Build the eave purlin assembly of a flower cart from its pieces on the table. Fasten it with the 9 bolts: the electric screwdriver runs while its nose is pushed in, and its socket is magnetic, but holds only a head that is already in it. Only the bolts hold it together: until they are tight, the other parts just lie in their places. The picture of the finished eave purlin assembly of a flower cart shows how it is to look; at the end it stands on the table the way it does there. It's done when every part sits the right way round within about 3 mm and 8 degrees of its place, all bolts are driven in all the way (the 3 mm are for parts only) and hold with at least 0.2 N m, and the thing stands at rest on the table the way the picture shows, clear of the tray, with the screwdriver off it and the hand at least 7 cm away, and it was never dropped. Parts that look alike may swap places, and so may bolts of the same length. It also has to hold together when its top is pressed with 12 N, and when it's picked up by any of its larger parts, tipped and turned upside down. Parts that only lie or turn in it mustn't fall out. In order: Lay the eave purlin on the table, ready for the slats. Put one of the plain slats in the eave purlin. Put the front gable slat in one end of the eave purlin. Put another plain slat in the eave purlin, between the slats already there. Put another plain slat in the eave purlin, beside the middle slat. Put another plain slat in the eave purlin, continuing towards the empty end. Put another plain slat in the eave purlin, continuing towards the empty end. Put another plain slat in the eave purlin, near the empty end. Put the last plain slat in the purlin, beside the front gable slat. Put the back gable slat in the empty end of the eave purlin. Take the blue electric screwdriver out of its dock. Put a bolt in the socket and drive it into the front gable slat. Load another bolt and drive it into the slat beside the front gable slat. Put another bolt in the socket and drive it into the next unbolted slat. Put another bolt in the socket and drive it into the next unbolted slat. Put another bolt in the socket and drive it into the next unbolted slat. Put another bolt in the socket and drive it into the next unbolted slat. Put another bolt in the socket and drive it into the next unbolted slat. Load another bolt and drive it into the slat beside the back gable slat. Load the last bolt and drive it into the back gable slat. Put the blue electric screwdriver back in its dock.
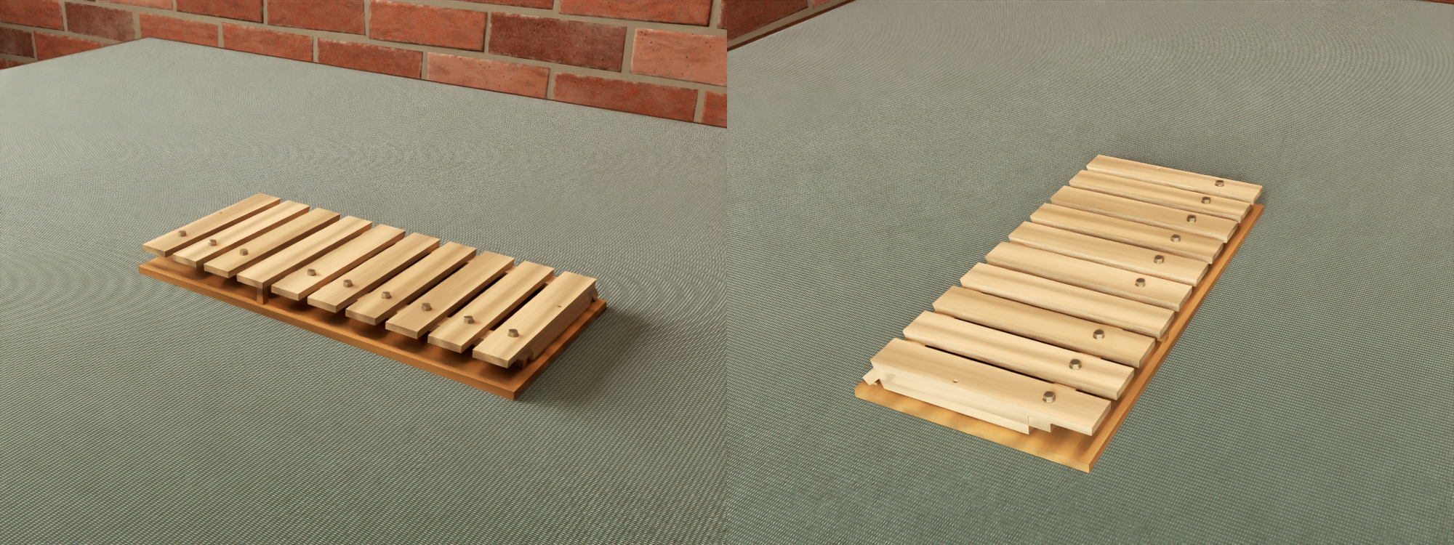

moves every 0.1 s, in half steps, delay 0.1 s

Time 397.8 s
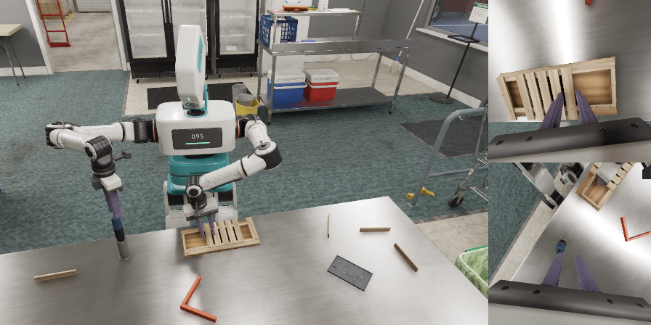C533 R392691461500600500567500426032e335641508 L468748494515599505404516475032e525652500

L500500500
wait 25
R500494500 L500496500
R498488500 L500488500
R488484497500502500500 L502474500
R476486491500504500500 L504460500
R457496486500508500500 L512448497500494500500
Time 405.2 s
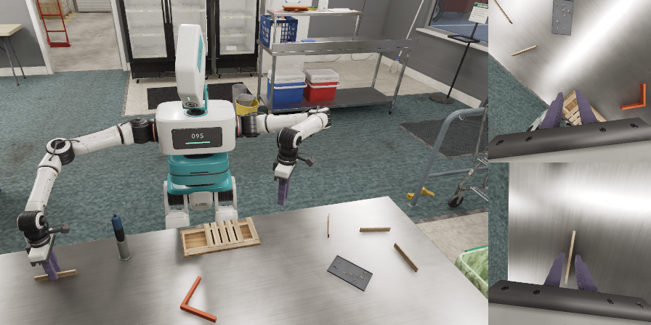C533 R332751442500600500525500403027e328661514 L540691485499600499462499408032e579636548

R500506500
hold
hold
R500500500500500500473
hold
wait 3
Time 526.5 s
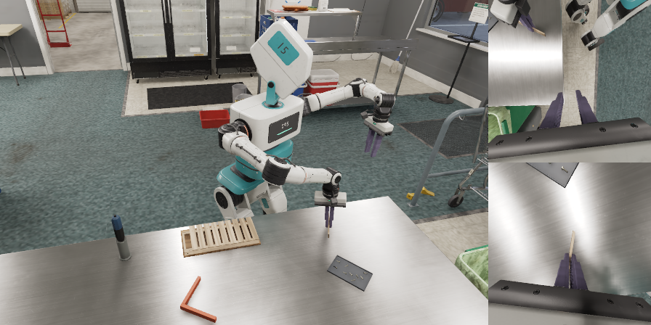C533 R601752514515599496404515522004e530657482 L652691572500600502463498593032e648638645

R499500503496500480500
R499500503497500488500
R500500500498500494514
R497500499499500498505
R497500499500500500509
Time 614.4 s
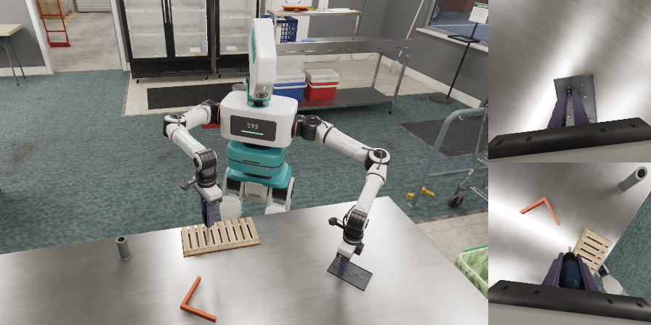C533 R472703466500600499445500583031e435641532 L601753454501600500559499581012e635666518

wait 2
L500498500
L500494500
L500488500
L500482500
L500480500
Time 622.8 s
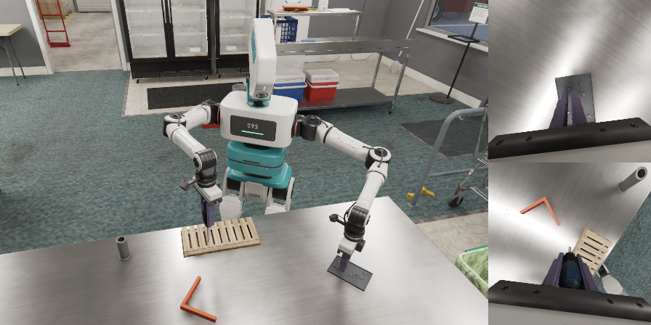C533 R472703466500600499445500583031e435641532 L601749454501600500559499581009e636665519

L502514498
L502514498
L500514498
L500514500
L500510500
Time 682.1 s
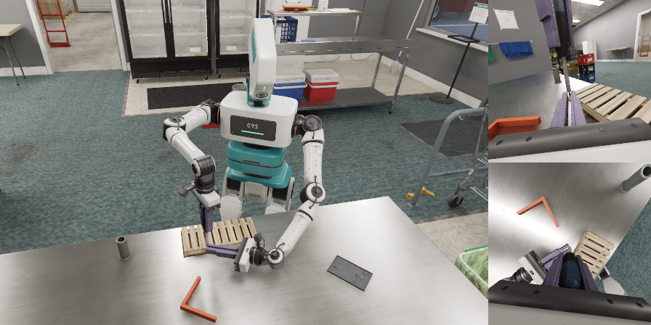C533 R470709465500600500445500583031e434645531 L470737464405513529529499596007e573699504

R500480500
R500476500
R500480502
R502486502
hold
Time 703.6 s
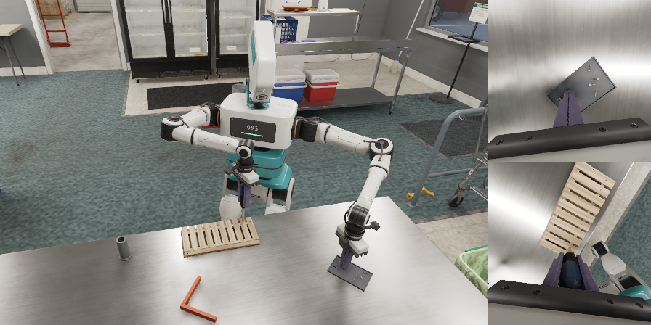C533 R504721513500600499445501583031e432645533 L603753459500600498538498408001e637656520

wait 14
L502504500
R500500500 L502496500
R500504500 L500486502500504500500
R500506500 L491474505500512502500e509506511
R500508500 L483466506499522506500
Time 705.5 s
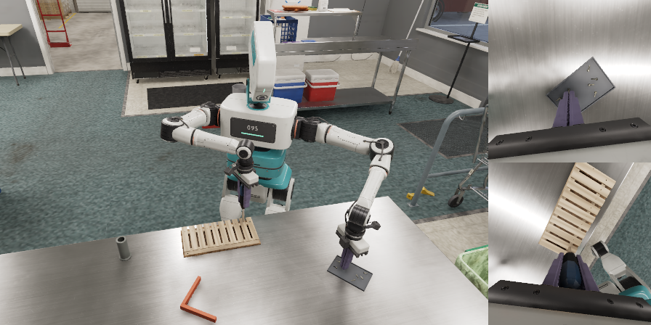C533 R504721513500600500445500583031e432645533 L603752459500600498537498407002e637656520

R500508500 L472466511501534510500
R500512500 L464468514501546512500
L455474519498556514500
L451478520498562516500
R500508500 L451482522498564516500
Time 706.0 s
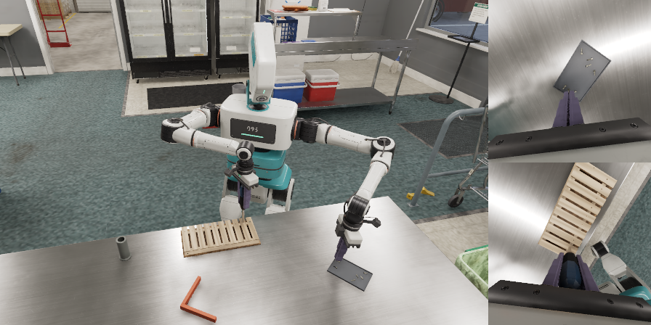C533 R504722512500600500445500583031e432646533 L595743463490600499502499400002e640656524

L451484520498564518500
L451488520496564518500
R500508500 L451490522492562519500e502496502
L449492522487562521500
R500510500 L449494522485560520500
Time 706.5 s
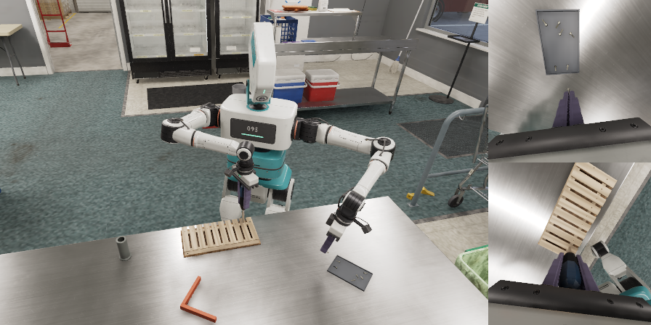C533 R504723512500600500445500583031e432646533 L582739469476597505445491417002e640657524

L449494522483560520500
L449494522483560522500
L449494522483560522500
L449496522481560522500
L449494522479558522500
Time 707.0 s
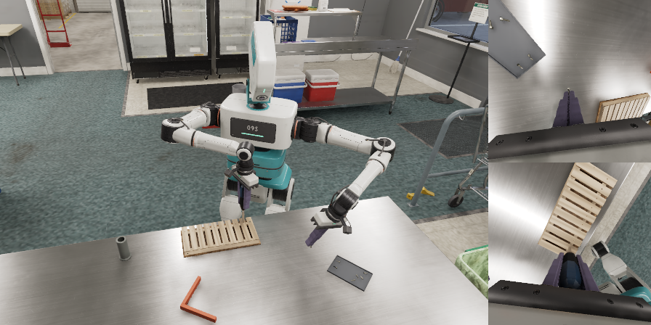C533 R504723512500600500445500583031e432646532 L568737475461592509413467463002e641658524

L449494522477558523500
R500508500 L447494522475556525500
R500510500 L447496522473554525500
L447494520469554524500e497500496
L449494522469554524500
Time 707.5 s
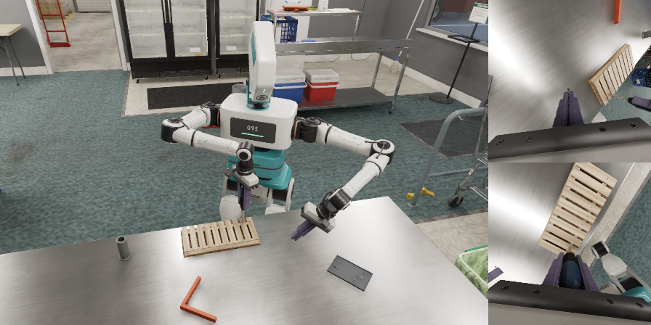C533 R504723512500600500445500583031e432646532 L554736481448584513418446521002e640660523

L449492522471552525500
L451492522469552526500
L451494524467552526500
R500508502 L449498524465550526500
L449502522462546528500
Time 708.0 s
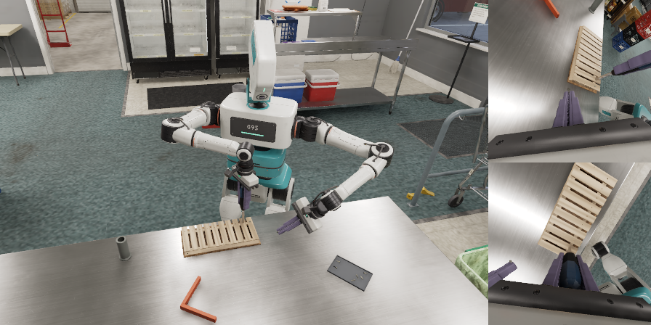C533 R505723512500600500445500583031e432646532 L540734487437575518456446572002e638662521

L451504520460544527500
R500508500 L451508520460542529500
L451510522460542529500
L455512521460540527500
R500508500 L457516519463534524500e484522486
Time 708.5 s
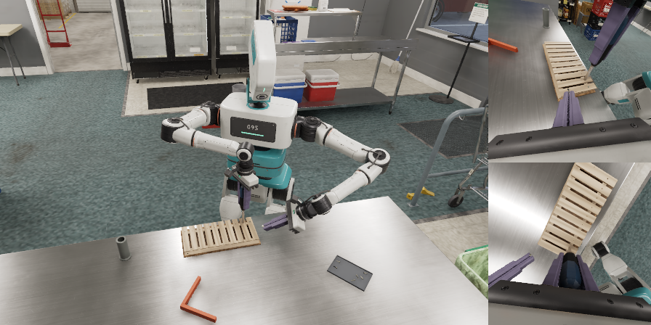C533 R504723512500600500445500583031e432646532 L526736493427565521504473596002e635668518

L464522516472526519500
R500508500 L468526512480520514500
L477528509489510507500
L483530504496504503500
L490526503
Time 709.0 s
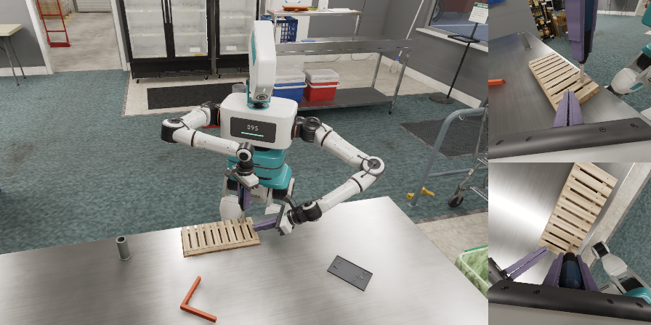C533 R504724512500600500445500583031e432646532 L516742497422558524528498596002e630674515

L494520501
L498512500
R500508500500500500500 L500508498
hold
hold
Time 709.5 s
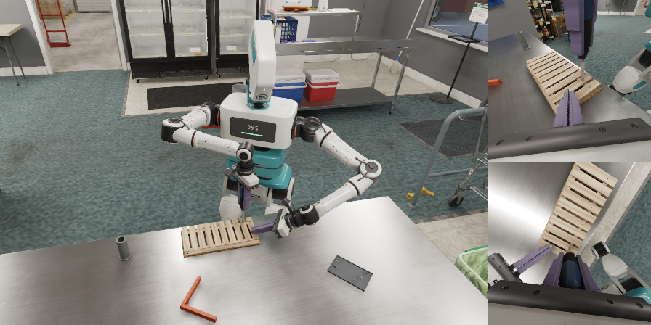C533 R505724512500600499445500583031e432646532 L514745498422557524529499596002e629677514

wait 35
R500506500
R500502500
R500498500
R498492500
R498484500
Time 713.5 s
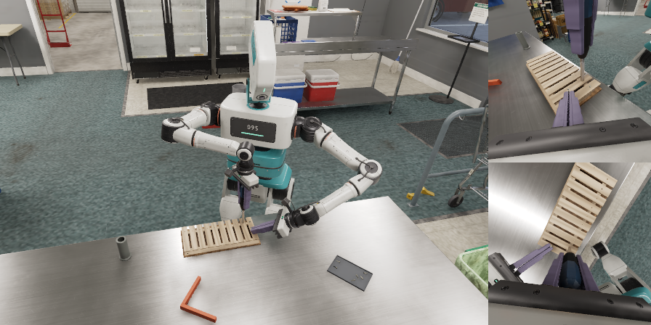C533 R505723512500600499445500583031e433646532 L514745498422557524529499596002e629677514

R498472500
R495464491 L502506498
R488462480 L502502498
R478458467 L506492499
R469456454 L510478497
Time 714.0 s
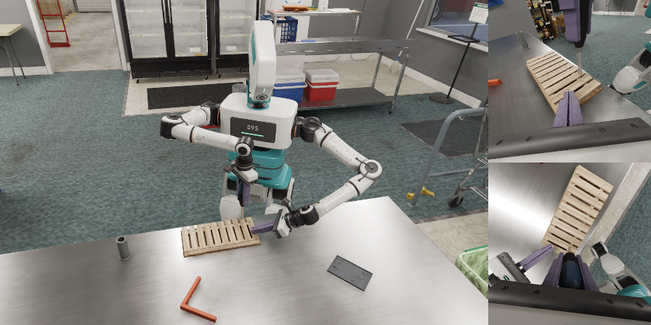C533 R504717511500600499445500583031e431643533 L514745498422557524529499596002e629677514

R461456443 L507464493
R454456432 L501458488502500502500
R448460427 L483456478503500508500
R447464425 L462460467504500515500
R447468423 L443470457506500519500
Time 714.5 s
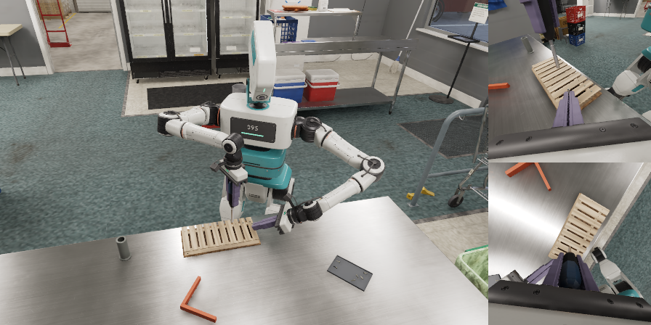C533 R493705496500600500445500583031e429640535 L515737495421557524529499596002e630674514

R447472423 L428482447507500521500
R447478425 L419490442507500523500e428544461
R448486427 L417498439505498525500
R459498437 L419504440505498525500
R470508452 L419510440507498525500
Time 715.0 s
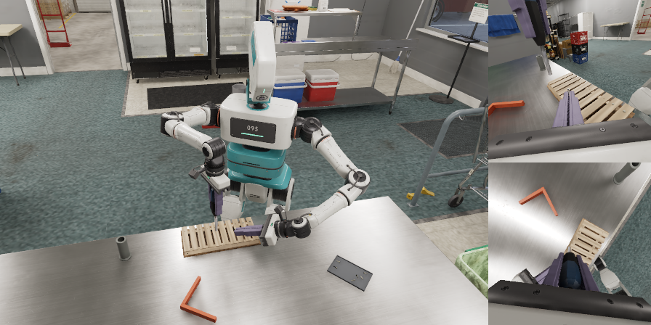C533 R477698473500600500445500583031e433640534 L495731480411537528530498595002e613685505

R480514467 L422514444507498523500
R490514483 L427520451506498521500
R497512494 L440520462502498516500
R500508500 L453518476503498510500
L469514488501498504500
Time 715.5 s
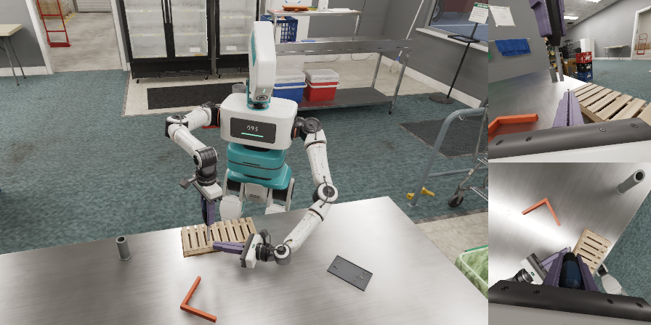C533 R472701465500600500445500583031e437642532 L476735467406517530531499595002e583699502

R500500500 L482508498500498502500
hold
L498500500
hold
hold
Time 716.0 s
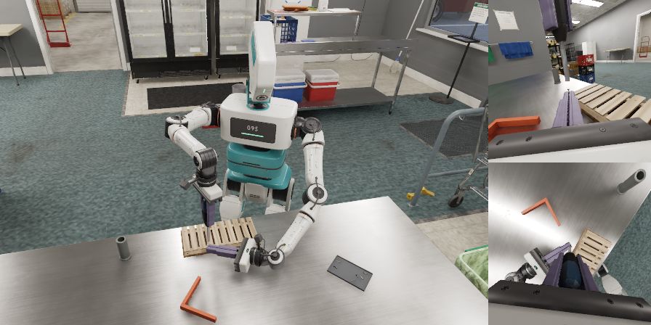C533 R472702465500600499445500583031e437643532 L470737465405513529529499596002e575700502

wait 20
R498500500
R496506500
R494510501
R494512501
R496514500
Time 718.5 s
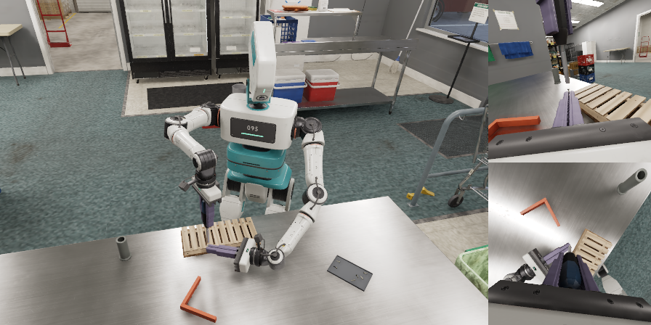C533 R471704465500600499445500583031e436643532 L470737465405513529529499596002e575700502

R500514500
R500512500
R500508500
hold
R502500500
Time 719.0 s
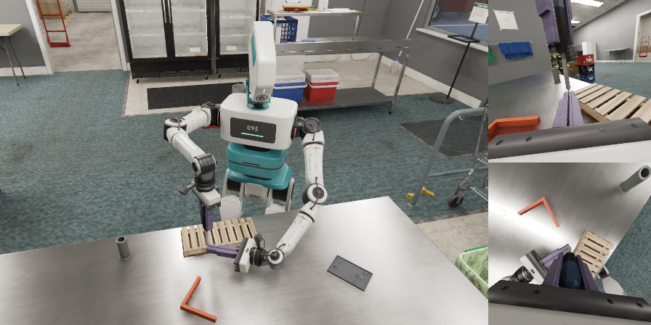C533 R471707465499600499445500583031e435645532 L470737465405513529529499596002e575700502

L500498500
hold
R500500502
hold
hold
hold
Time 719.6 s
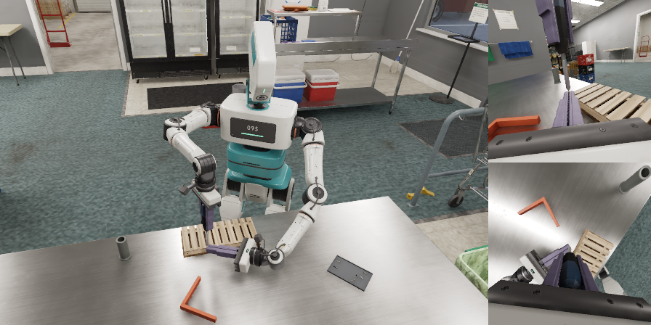C533 R471707465499600499445500583031e435645532 L470737465405513529529499596002e575700502

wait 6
R500502500
R500504500
R500508500
R500510500
R500510500
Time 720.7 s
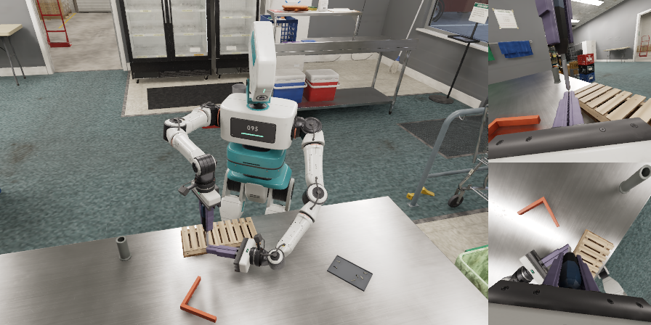C533 R471708465500600499445500583031e435645532 L470737465405514529529499596002e575700502

R500510502
R500512502
R500512500
R500512500
hold
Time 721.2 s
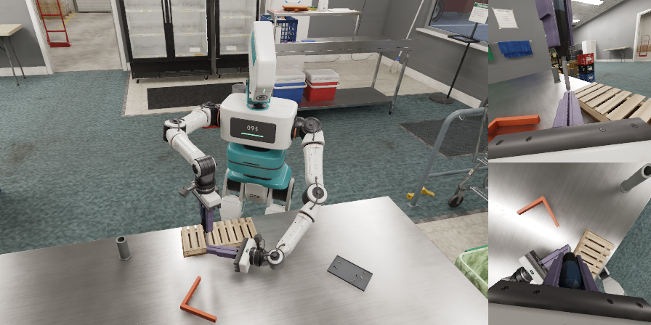C533 R471709465500600499445500583031e435646531 L470738465405514529529499596002e575700502

R500510502
hold
R500504500
R500496500
R500494500
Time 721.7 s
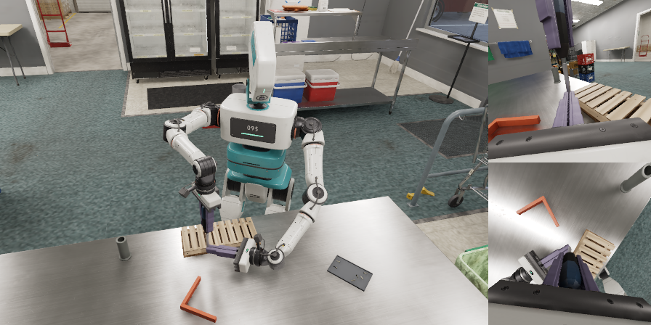C533 R471710465499600499445500583031e434646531 L470737465405514529530499596002e575700502

hold
hold
hold
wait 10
L500498500500500500514
L500498500500500500507
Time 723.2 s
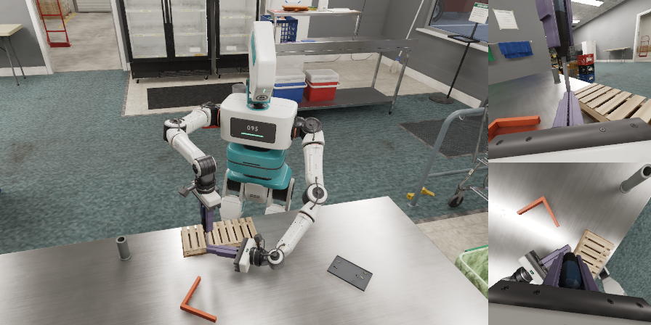C533 R471709465499600499445500583031e435646531 L470737465405513529529499596002e575700502

hold
hold
hold
hold
L500502500500500500497
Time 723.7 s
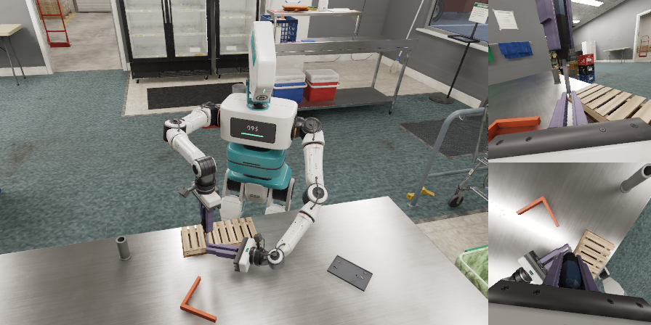C533 R471709465499600499445500583031e435646531 L470737465405513529530499596010e575700502

hold
hold
L502502500
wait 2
R500492502
R500486502
R500478500
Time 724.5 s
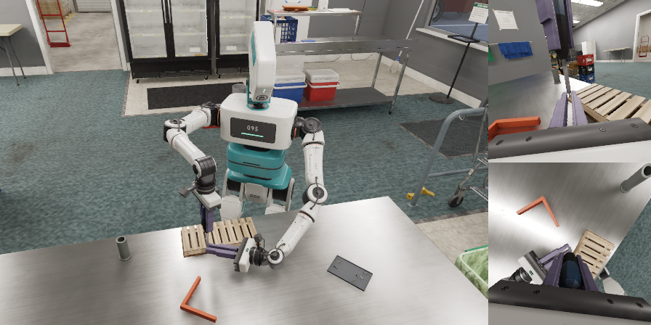C533 R471709465499600499445500583031e435646531 L470737465405513529530499596010e575700502

R500472500
R502472500 L502512500500500498506
R502484502
R500492502 L500498502500500500500
R500500500 L500500500
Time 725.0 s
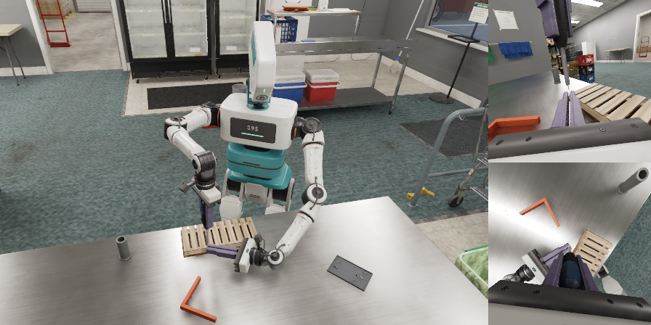C533 R471704465500600499445500583031e435644532 L470737465405513529530499596004e575700502

hold
hold
hold
hold
hold
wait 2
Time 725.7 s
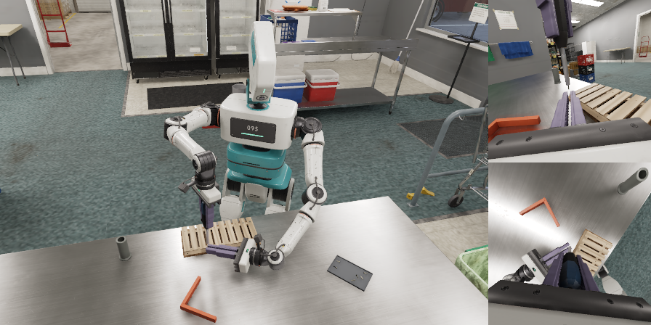C533 R471705465500600499445500583031e435644532 L470737465405513529529499596006e575700502

hold
hold
hold
hold
hold
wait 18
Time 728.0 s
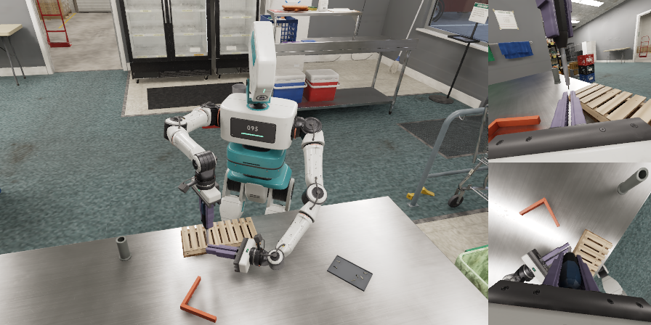C533 R471705465500600499445500583031e435644532 L470737465405513529529499596006e575700502

hold
hold
hold
hold
hold
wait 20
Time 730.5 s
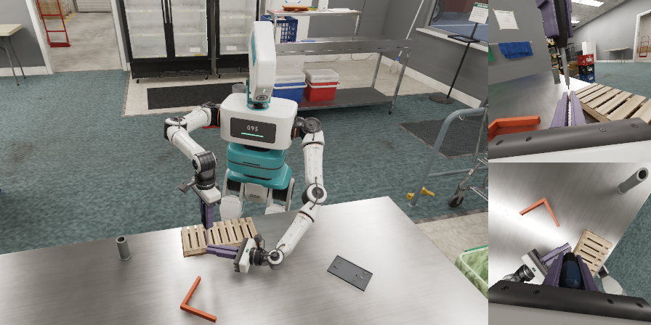C533 R471705465500600499445500583031e435644532 L470737465405513529529499596006e575700502

hold
hold
hold
hold
hold
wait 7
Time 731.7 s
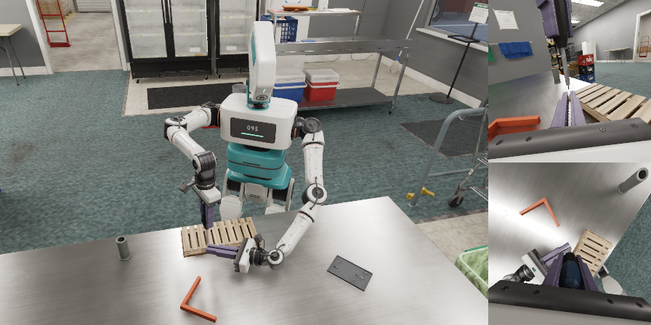C533 R471705465500600499445500583031e435644532 L470737465405513529529499596006e575700502

hold
hold
hold
hold
hold
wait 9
